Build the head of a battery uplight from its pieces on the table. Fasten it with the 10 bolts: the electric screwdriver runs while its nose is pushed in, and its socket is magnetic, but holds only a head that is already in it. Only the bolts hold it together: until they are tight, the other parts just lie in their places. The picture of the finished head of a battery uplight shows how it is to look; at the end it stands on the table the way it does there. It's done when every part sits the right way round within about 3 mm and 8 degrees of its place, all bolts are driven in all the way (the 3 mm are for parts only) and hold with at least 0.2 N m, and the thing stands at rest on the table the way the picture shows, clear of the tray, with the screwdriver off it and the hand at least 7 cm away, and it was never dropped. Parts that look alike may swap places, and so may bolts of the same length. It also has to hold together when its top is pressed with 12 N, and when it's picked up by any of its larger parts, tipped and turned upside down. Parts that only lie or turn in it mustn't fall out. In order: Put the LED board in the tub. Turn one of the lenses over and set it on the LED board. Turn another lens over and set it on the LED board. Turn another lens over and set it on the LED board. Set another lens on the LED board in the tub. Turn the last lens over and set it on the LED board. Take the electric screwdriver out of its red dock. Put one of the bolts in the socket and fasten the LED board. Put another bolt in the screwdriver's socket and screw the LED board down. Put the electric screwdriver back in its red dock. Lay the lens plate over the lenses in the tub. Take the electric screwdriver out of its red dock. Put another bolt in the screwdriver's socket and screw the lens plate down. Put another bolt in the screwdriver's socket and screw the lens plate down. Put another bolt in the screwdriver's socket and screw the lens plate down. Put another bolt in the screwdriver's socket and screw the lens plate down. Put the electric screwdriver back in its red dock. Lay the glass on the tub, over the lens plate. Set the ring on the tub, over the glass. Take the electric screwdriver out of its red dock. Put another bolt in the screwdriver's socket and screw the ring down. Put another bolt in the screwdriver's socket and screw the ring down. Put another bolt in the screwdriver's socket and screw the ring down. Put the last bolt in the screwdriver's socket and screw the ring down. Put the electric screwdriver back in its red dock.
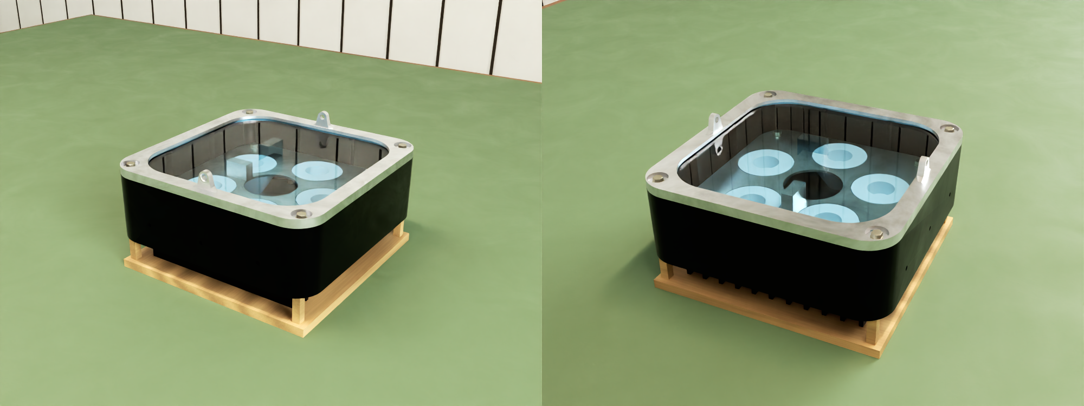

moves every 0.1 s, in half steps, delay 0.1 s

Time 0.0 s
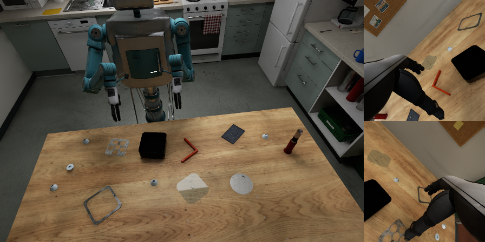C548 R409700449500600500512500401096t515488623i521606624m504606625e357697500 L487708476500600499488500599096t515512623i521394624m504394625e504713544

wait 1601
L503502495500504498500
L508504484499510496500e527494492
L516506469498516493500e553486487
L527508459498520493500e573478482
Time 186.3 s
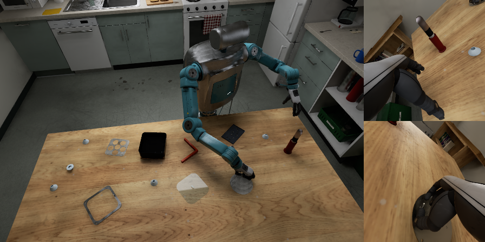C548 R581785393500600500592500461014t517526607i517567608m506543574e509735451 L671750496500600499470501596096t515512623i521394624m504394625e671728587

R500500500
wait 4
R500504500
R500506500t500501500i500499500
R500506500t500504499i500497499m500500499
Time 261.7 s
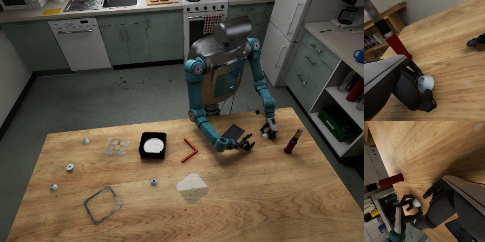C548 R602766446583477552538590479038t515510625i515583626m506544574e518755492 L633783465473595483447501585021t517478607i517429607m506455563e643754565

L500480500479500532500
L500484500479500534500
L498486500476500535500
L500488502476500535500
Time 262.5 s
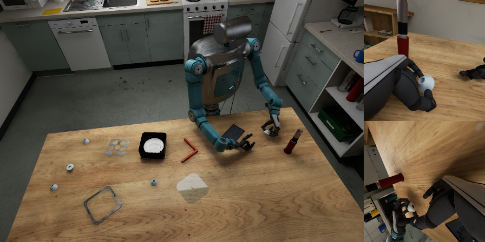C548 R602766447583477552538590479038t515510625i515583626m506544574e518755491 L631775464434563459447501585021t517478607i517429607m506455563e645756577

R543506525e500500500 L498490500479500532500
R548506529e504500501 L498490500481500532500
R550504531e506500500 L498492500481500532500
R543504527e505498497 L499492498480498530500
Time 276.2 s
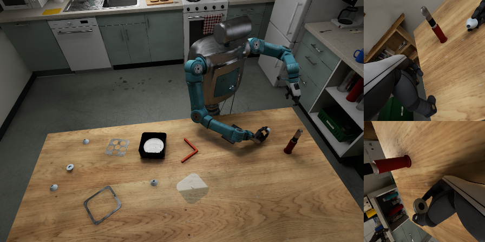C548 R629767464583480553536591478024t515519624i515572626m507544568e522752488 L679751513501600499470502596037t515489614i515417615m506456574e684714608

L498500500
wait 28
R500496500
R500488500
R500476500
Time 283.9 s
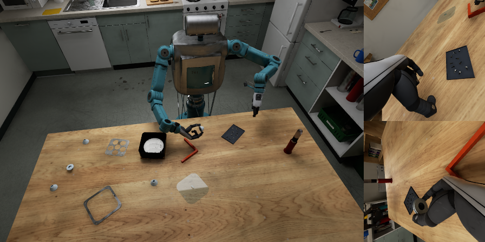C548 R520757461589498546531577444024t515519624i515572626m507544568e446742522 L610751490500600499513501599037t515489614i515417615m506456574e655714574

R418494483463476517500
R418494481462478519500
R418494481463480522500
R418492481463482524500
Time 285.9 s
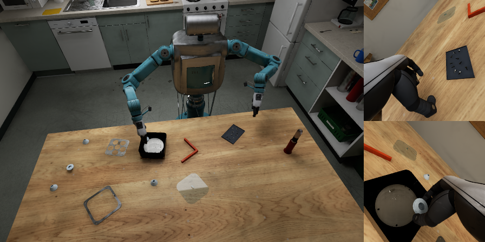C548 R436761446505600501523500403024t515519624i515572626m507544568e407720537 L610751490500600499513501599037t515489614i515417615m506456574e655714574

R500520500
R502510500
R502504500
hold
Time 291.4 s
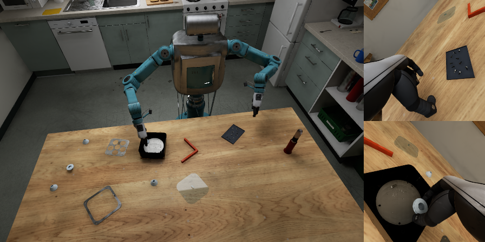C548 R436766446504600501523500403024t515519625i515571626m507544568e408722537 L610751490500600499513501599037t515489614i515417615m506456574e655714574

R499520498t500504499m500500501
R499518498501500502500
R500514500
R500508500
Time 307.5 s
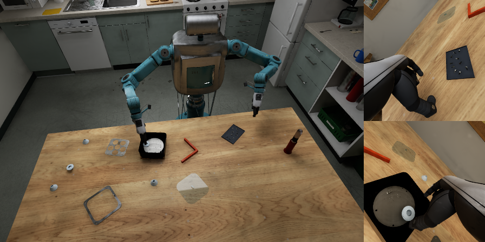C548 R436755446503600502523501403053t515502626i515595627m507544574e407718535 L610751490500600499513501599037t515489614i515417615m506456574e655714574

hold
Rt500496499
hold
hold
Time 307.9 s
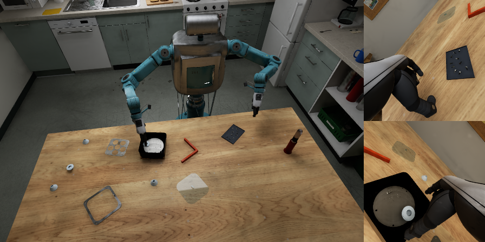C548 R436755446503600502523501403070t515488623i515601625m507544574e407718535 L610751490500600499513501599037t515489614i515417615m506456574e655714574

hold
Lt500501501i500499501
Lt501505505i500494506
Lt502512509i500486509
Lt501517508i500482507
Lt499516504i501486503
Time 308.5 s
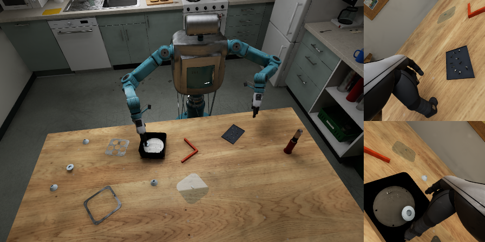C548 R436755446503600502523501403070t515488623i515601625m507544574e407718535 L610751490500600499513501599047t516495619i515409621m506456574e655714574

Lt501510501
Lt501504500i501498500
Lt499502500
hold
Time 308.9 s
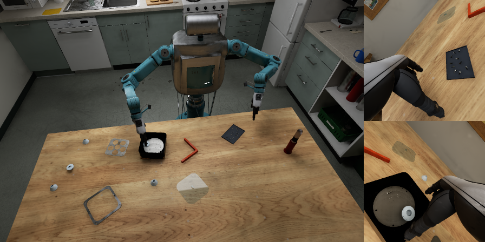C548 R436755446503600502523501403070t515488623i515601625m507544574e407718535 L610751490500600499513501599070t517511623i516394624m506456574e655714574

Lt499501500
B500499501
B501493506
B503483514
B505471524
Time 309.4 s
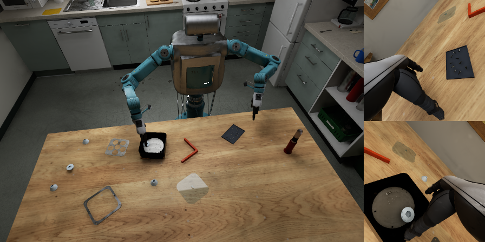C548 R436754444503600502524501403070t515488623i515601625m507544574e406718534 L610751491500600498512502599072t515512623i516394624m506456574e654714574

B507460532
B509452539
B511446545
B512441550
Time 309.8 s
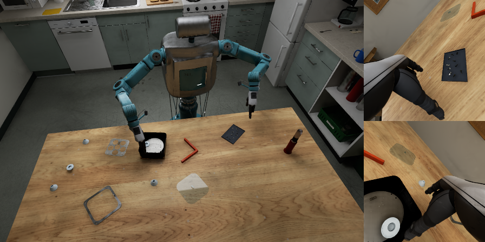C548 R435755429503600502534501406070t515488623i515601625m507544574e397718518 L602751494500600498501502600072t515512623i516394624m506456574e640714582

B512438552
B512438551
B512440550
B511444547
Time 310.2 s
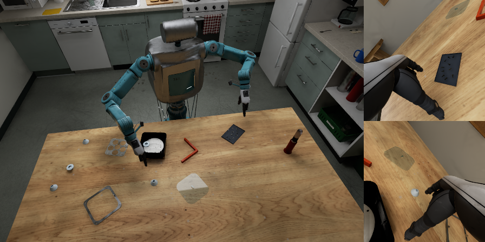C548 R437755408503600503549501413070t515488623i515601625m507544574e385718489 L592751499500600498485502599072t515512623i516394624m506456574e615714591

B510450542
B508458535
B506468527
B504478519
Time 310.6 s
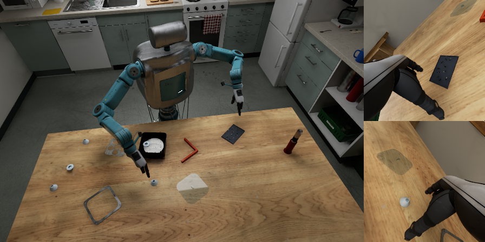C548 R441755391502600503559501420070t515488623i515601625m507544574e379718464 L583751500501600499473501596072t515512623i516394624m506456574e594714595

B502489510
hold
hold
hold
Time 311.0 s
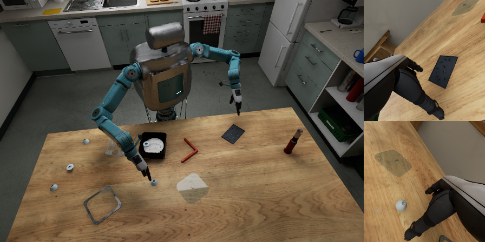C548 R442755388502600503561501421070t515488623i515601625m507544574e379718457 L582751501501600499471501596072t515512623i516394624m506456574e588714596

hold
hold
hold
hold
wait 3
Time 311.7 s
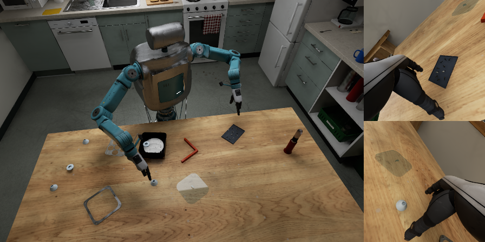C548 R442755388502600503561501421070t515488623i515601625m507544574e379718457 L582751501501600499471501596072t515512623i516394624m506456574e588714596

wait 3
R500502500t500502501i500499500 L499500498500500502500t500498501
R502508499502502499500t500508501i500493500 L492502492502502509500i500502501
R507520496503502495500t500512501i500491500 L484504481503504519500t500497501
R510534492506504491500t500513501i500493499 L471508468506504534500t500496501i500504501
R513546491509506488500i500491490 L458510456506504547500t500491502i500509502m500500498
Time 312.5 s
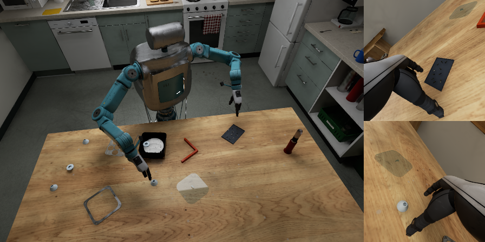C548 R443758387505600505560501420055t515498626i516592626m507544574e379719457 L579752498490599501472497596068t515509624i516396624m506456574e588716593

R515554491510506486500t500504497i500489484 L451510448509504554500t500486502i500513503m500500497
R515556491510508486500t500507492i500491484 L450512446510502556500t499499500i499502500m500500501
R515554491508508485500t501511484i500498492 L450514446510500556500t500502500i499500500m500500501
R517552492508506485500t501510491i500500501 L449516448513498555500t500499500i500503500m500500499
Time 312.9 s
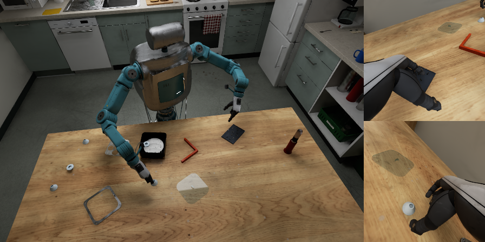C548 R447769386516598512556501417038t516508620i516579609m507544574e384725458 L567754487451587509480479596055t515501626i515405626m506456573e586723579

R512540495507506489500t500509499i501492497m500500498 L447514447513494555500t500489501i500512501m500500497
R505526495503504495500t500512501i502486495m500500497 L447514449515492553500t500483501i501517501m500500497
R500512498501502496500m500500497 L447514449516490552500t501477500i502523499m500500497
Rt500495493i499507501m500500502 L445516449516486550500t501482498i501517498m500500497
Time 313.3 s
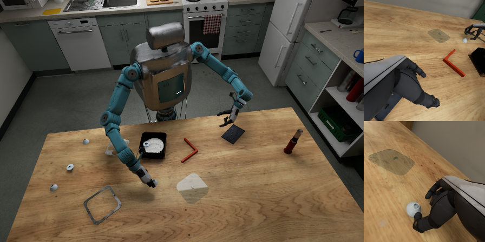C548 R449777384523596515553501415020t516522614i517569606m507544572e388729458 L554756476420559514488461592037t515489627i516419627m506456570e580730564

L445518449519484548500t500506498i499492498m500500504
Rt499492495 L445520451519484548500t499512498i498486499
L445520451519480546500t499517499i499482500m500500505
L444520453522478545500t500500499i500500499
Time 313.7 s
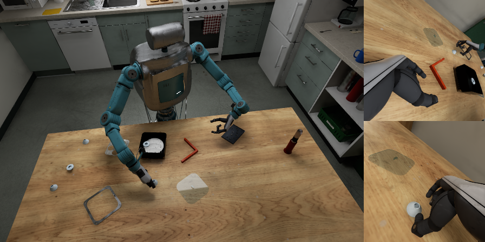C548 R449777385523596515553500415031t516515608i516578608m507544574e388729459 L541758465403524510496446584036t515488625i515418626m506456573e571736553

L442518454522476543500t500502500i500499500
L442518454523476539500t500501500i500499500
L442518454525474538500
L440516454526472536500t500499500i500501500
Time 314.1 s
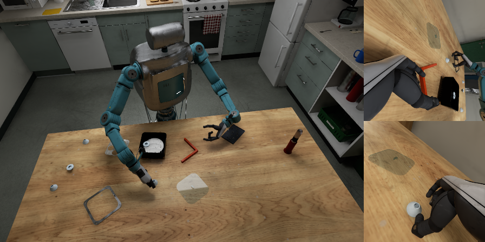C548 R449777385523596515553500415031t515515607i516578608m507544574e388729459 L528761454401492494501431572041t515492624i515414626m506456574e561742547

L440514454525470533500t500499500i500501500
L440514454525468531500t500498500i500502500e458526502
L439512455526466529500t500498500i500502500
L442508460525468525500t500492500i500508500m500500498
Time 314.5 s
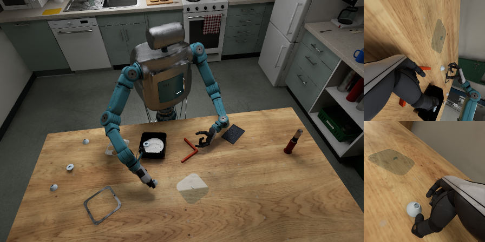C548 R449777385523596515553500415031t515515607i516578608m507544574e388729459 L515763443410471469505419558040t515491624i515416626m506456574e551748545

L456506470518476517500t501487499i501513499m500500497
L472506480512484511500t500501500i500499500m500500501
L486504490507490506500m500500502
hold
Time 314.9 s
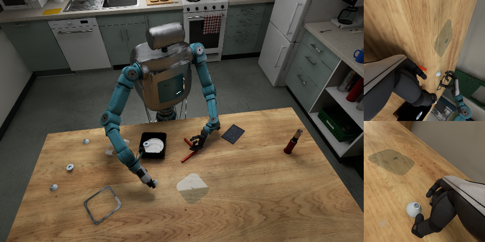C548 R449777385523596515553500415031t515515607i516578608m507544574e388729459 L507764437420466451507413549030t515485624i515422625m506457574e544751546

Li500497500
hold
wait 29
R502502500
R504508501
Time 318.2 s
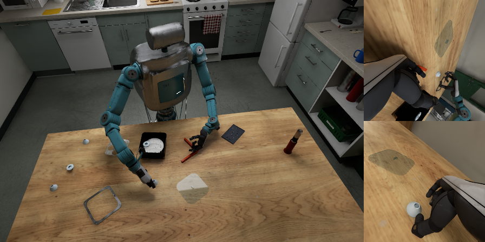C548 R449777385523596515553500415031t515515607i516578608m507544574e388729459 L507764437420466450507413549038t515490625i515417626m506456575e544752546

R504516501
R506524501
R507530504
R507530504
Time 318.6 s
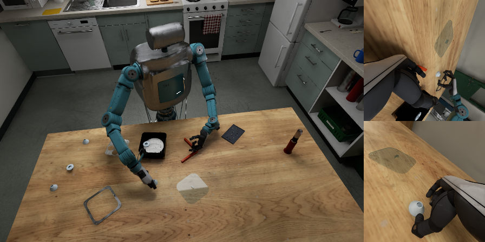C548 R450781385523596515553500415031t515515607i516578608m507544574e389730459 L507764437420466450507413549038t515490625i515417626m506456575e544752546

R507528504
R503522503
R501514502
hold
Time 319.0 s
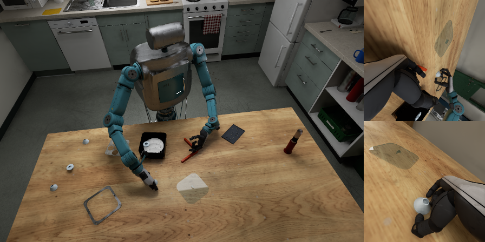C548 R452786386523596515553500415031t515515607i516578608m507544574e391733460 L507764437420466450507413549038t515490625i515417626m506456575e544752546

hold
hold
Rt501500501
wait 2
R502504500
R502506500
hold
R502508500
hold
Rt500501500i500499500
hold
R502508500t500505500i501496499m500500498
Rt500508499i501492498m500500497
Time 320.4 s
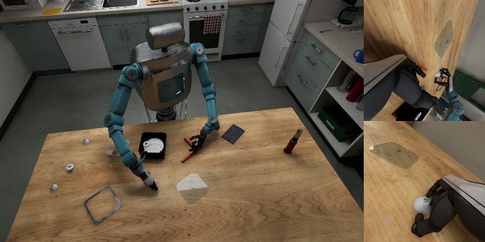C548 R452786386523596515553500415030t516516607i516577608m507544574e391733460 L507764437420466450507413549038t515490625i515417626m506456575e543752546

Rm500500497
Rt501508498i501494499m500500497
R500506500t500507498i500495499m500500497
Ri501494499m500500497
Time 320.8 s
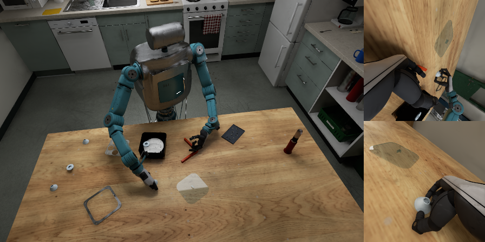C548 R452787386523596515553500415023t517520606i517572606m507544570e392733460 L507764437420466450507413549038t515490625i515417626m506456575e544752546

R500506500m500500497
R500508500m500500497
Rm500500497
Rt500509498i501492498m500500497
hold
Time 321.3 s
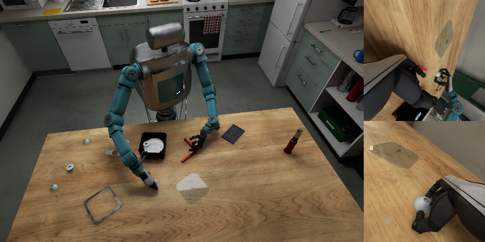C548 R452787386523596515553500415022t517521606i517572607m507544566e392733460 L507764437420466450507413549038t515490625i515417626m506456575e544752546

Rm500501498
hold
hold
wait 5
Re516520510
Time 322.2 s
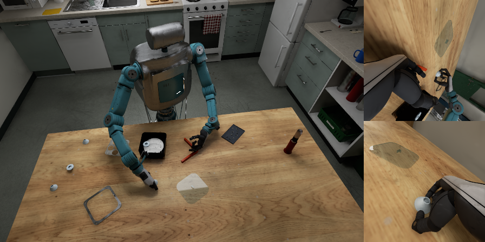C548 R452787386523596515553500415023t517521606i517572607m507545563e392733460 L507764437420466450507413549038t515490625i515417626m506456575e544752546

hold
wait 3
R500506500
R500502500i501492497
R500496500
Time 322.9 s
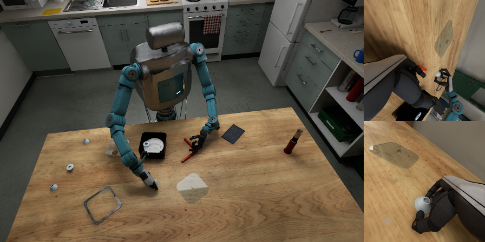C548 R452787386523596515553500415023t517521606i517572607m507545563e393735461 L507764437420466450507413549038t515490625i515417626m506456575e543752546

R500488500
R500480500
R501476502500500498500
R505474505503500495500
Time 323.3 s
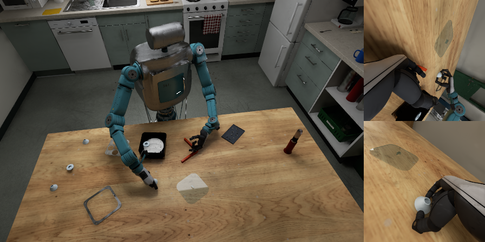C548 R452784386523596515553500415022t517521607i517571607m507545563e393735461 L507764437420466450507413549038t515490625i515417626m506456575e543752546

R509472513507500489500
R515472520511500482500
R522476528515500475500
R526478536520500470500
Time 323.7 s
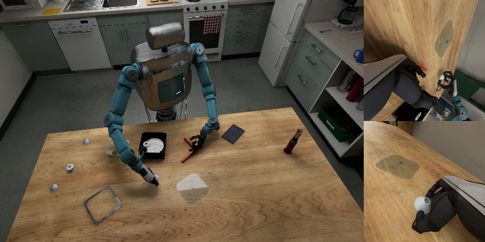C548 R455778389533592521553500415022t517521607i517571607m507545563e391734461 L507764437420466450507413549038t515490625i515417626m506456575e543752546

R529478540523500469500
R533478541521500466500
R534482544522500464500 L497500497
R534484544524500463500 L489500493
